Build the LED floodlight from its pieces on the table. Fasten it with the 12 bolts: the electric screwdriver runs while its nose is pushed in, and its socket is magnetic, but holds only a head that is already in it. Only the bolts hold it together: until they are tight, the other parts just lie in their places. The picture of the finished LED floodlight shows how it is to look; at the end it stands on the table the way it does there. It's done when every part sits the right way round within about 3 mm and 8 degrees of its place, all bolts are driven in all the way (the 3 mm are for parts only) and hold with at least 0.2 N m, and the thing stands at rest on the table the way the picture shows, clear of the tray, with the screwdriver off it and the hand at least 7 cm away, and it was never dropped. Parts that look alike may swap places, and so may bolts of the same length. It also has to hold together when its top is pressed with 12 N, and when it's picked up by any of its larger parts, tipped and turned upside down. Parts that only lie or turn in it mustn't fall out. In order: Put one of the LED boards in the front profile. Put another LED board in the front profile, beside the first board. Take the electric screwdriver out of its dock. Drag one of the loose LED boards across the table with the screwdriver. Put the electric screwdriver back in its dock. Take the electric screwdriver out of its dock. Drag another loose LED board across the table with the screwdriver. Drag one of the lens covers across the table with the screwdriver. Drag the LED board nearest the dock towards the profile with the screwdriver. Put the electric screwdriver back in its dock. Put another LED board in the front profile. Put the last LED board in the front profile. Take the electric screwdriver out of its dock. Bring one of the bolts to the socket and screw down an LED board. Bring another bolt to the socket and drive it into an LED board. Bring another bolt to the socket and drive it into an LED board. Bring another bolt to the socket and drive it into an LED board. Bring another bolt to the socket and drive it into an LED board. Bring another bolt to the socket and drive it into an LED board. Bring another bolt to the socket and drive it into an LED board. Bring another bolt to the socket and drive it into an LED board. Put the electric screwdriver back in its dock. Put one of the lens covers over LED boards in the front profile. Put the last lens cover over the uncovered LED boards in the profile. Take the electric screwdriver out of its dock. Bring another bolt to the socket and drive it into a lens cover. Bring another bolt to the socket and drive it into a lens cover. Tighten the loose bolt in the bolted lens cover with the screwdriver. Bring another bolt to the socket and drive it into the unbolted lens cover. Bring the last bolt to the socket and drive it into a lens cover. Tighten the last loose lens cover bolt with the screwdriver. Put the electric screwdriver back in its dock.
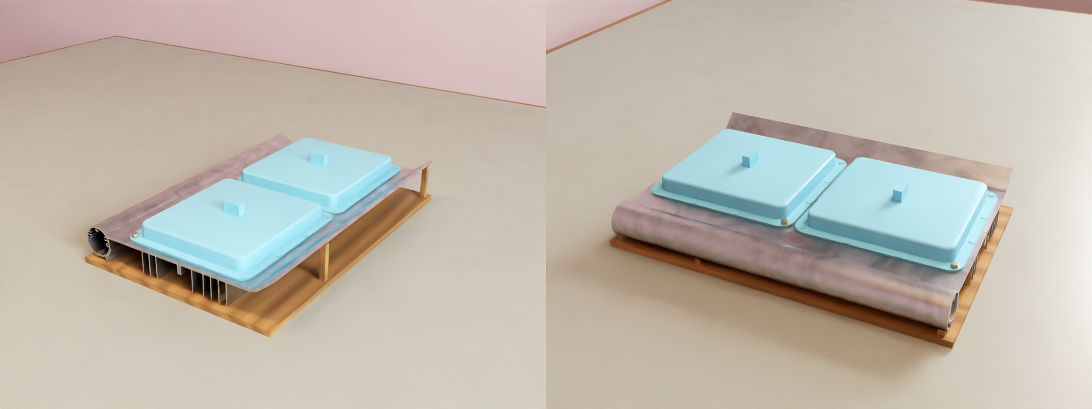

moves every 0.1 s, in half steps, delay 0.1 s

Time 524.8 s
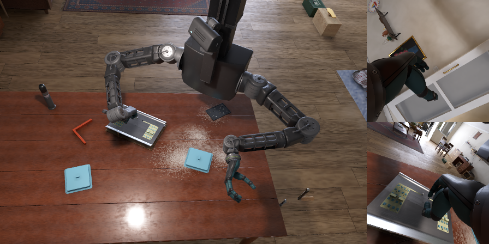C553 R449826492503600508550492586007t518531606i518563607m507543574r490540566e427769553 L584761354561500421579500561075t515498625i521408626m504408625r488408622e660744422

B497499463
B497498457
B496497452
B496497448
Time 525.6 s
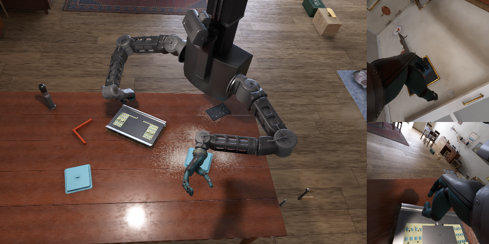C553 R443826527505600507571492570007t518531606i518563607m507543574r490540566e438769590 L538761358538500408592500538075t515498625i521408626m504408625r488408622e630744405

B495493429
B494493426
B494492423
B495491420
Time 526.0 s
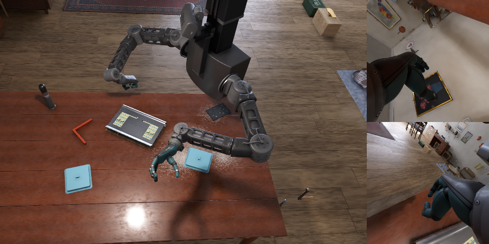C553 R446826561506600505585492551007t518531606i518563607m507543574r490540566e458769627 L497761374515500401599500515075t515498625i521408626m504408625r488408622e594744396

B495490418
B495490417
B495489416
B496488414
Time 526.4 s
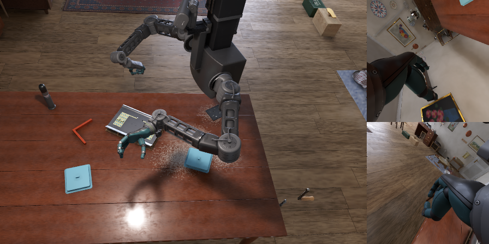C553 R454826590507600504594492532007t518531606i518563607m507543574r490540566e477769648 L464761396494500400600500494075t515498625i521408626m504408625r488408622e567744397

B497488413
R498500501 B498488413
R500500500499500498500 B499488413
R500500500 B499488414
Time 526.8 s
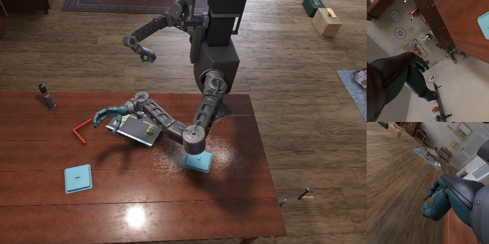C553 R473826625508600501600492503007t518531606i518563607m507543574r490540566e516769677 L427761437465500406594500465075t515498625i521408626m504408625r488408622e521744410

R500500500 B500488414
B501488415
B502488417
B503489419
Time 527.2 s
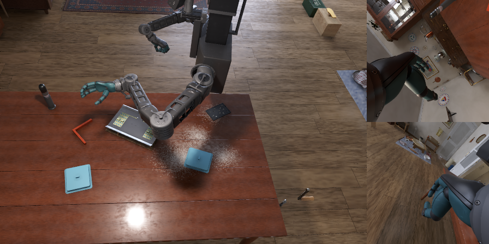C553 R496826651508600499597492478007t518531606i518563607m507543574r490540566e550769690 L403761481442500418582500442075t515498625i521408626m504408625r488408622e487744430

B503490421
B503491423
B503492426
B503493429
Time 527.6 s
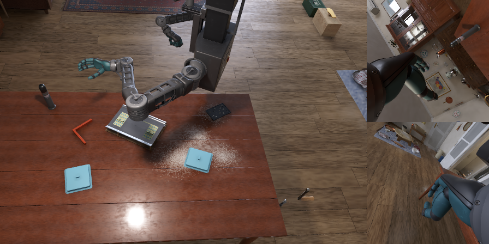C553 R518826666508600497590491458007t518531606i518563607m507543574r490540566e575769693 L392761519427500432568500427075t515498625i521408626m504408625r488408622e467744449

B504493432
B504494436
B504495440
B504495444
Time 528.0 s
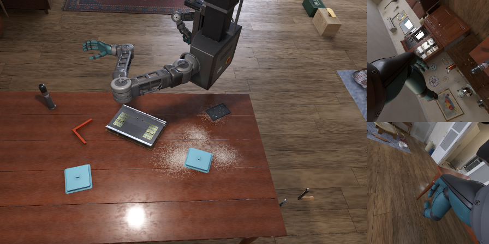C553 R544826677507600495578492439007t518531606i518563607m507543574r490540566e609769690 L388761563413500450550500413075t515498625i521408626m504408625r488408622e443744480

B503496449
B503497453
B503497458
B502498463
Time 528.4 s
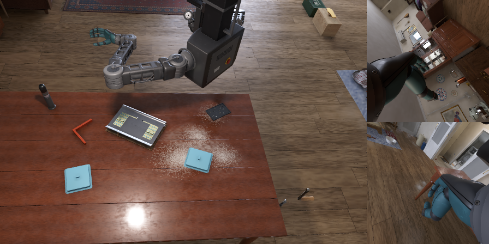C553 R563826681506600494568491427007t518531606i518563607m507543574r490540566e627769684 L391761591407500464536500407075t515498625i521408626m504408625r488408622e433744500

B502498468
B501499473
B501499479
B501499485
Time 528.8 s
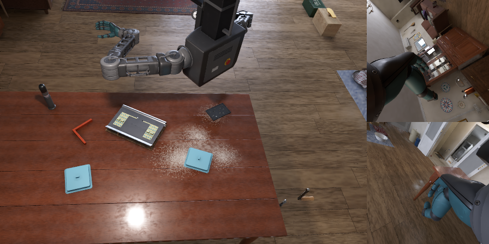C553 R574826681506600494561491422007t518531606i518563607m507543574r490540566e637769679 L394761608404500473527500404075t515498625i521408626m504408625r488408622e429744511

B501499490
hold
hold
hold
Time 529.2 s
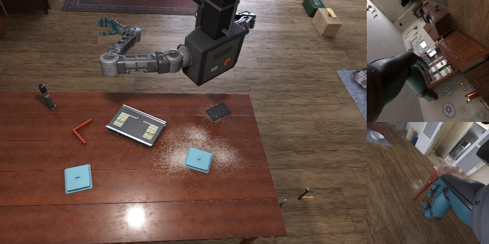C553 R577826681506600494559491420007t518531606i518563607m507543574r490540566e639769678 L396761612403500475525500403075t515498625i521408626m504408625r488408622e428744514

hold
hold
hold
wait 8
L496496505501500502500
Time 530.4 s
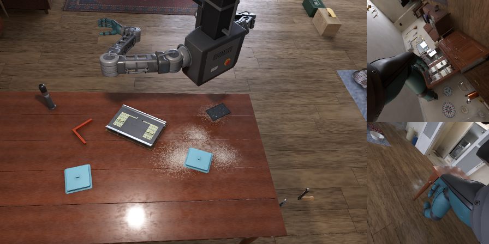C553 R576826681506600494560491420007t518531606i518563607m507543574r490540566e639769678 L396761612403500475525500403075t515498625i521408626m504408625r488408622e428744514

L485488515506500503500
L468478529513500507500
L447468540517498511500
L427464542520496512500
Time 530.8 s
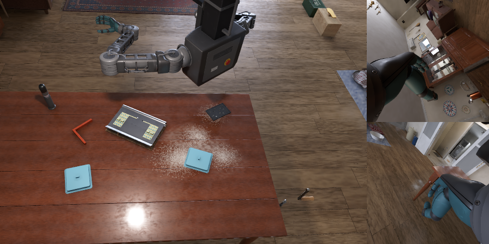C553 R577826681506600494559491420007t518531606i518563607m507543574r490540566e639769678 L391758616403498475525507403075t515498625i521408626m504408625r488408622e428744516

L411472528522492511500
L405488508520488507500e496500527
L404508486515486506500
L409522470511484503500
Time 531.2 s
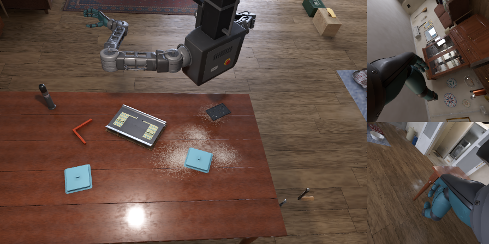C553 R576826681506600494560491420007t518531606i518563607m507543574r490540566e639769678 L369754620406496465533525409075t515498625i521408626m504408625r488408622e427744524

L417536456506482499500
L425542450504482498500e501510497
L431548444501482497500
L439552442500482496500
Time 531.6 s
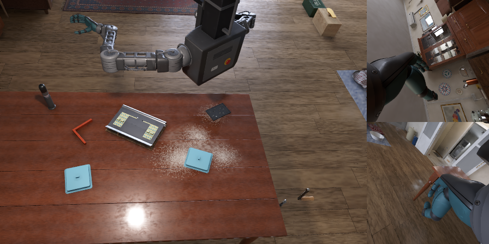C553 R577826681506600494560491420007t518531606i518563607m507543574r490540566e639769678 L354761610411497454543527414075t515498625i521408626m504408625r488408622e427747525

L446558438499484494500
L451560435497484495500
L455562433495484496500
L458560432495484496500e501510493
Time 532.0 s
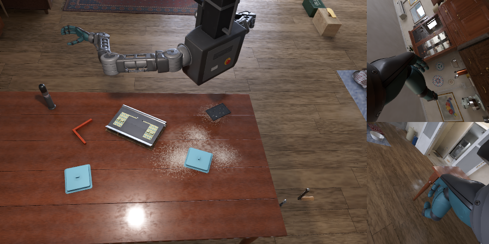C553 R576826681506600494560491420007t518531606i518563607m507543574r490540566e639768678 L342775595418500442556524421075t515498625i521408626m504408625r488408622e427751523

L462560430496486493500
L463558427496486493500
L468560424493486492500
L475564425493486492500
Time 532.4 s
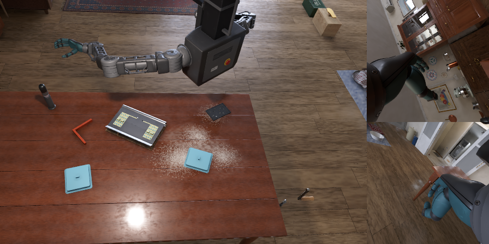C553 R576826681506600494559491420007t518531606i518563607m507543574r490540566e639769678 L334788578425501434565518427075t515498625i521408626m504408625r488408622e428754520

L478564426493486492500
L481562426492486493500
L487562425492486493500
L492562422493486492500e503510489
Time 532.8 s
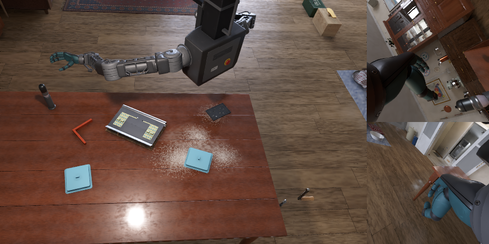C553 R576826681506600494559491420007t518531606i518563607m507543574r490540566e639769678 L330802562433501426574510433075t515498625i521408626m504408625r488408622e428758518

L496562418493488492500
L496560420492488493500
L493562424493490492500
L489554438494492494500
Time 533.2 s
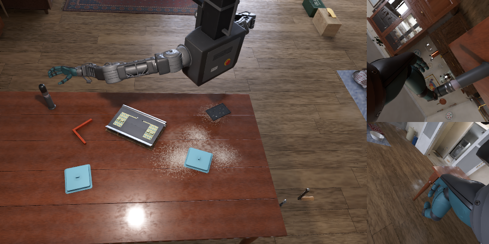C553 R576826681506600494559491420007t518531606i518563607m507543574r490540566e639769678 L330814546439500421579503439075t515498625i521408626m504408625r488408622e429760516

L481532449
L478514464
L485502481
hold
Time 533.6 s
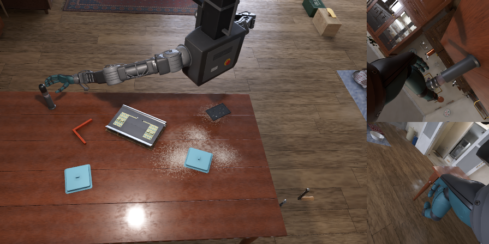C553 R576826681506600494559491420007t518531606i518563607m507543574r490540566e639769678 L326820536441499419581501441075t515498625i521408626m504408625r488408622e430763515

hold
hold
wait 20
L493502488
L483504473501500497500
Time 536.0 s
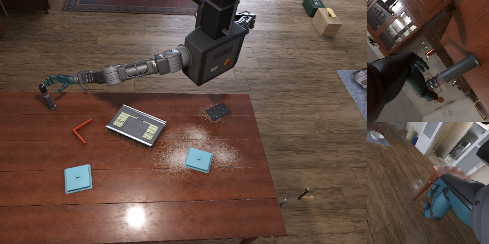C553 R577826681506600494559491420007t518531606i518563607m507543574r490540566e639769678 L326820536441500419581501441075t515498625i521408626m504408625r488408622e430763515

L474504460
L469504455
L469504455e499504507
L469500460
